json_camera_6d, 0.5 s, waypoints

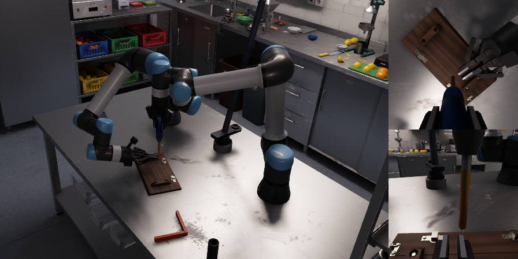R -214 132 1886, 90 11 41, 31 48 -82, 10. L -159 -26 1795, -7 86 51, -93 -24 29, 32. Camera 1892, 5 -87 -50
{"right": {"position": [-0.214, 0.132, 1.886], "rotation": [0.290, -0.868, -0.402, 0.312, 0.483, -0.818], "gripper": 0.010}, "left": {"position": [-0.159, -0.026, 1.795], "rotation": [-0.372, 0.450, -0.812, -0.926, -0.243, 0.290], "gripper": 0.032}}

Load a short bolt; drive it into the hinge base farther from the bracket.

{"right": {"position": [-0.210, 0.141, 1.893], "rotation": [0.570, -0.783, -0.248, 0.315, 0.487, -0.815], "gripper": 0.010}, "left": {"position": [-0.112, 0.021, 1.763], "rotation": [-0.371, 0.447, -0.814, -0.927, -0.237, 0.292], "gripper": 0.023}}
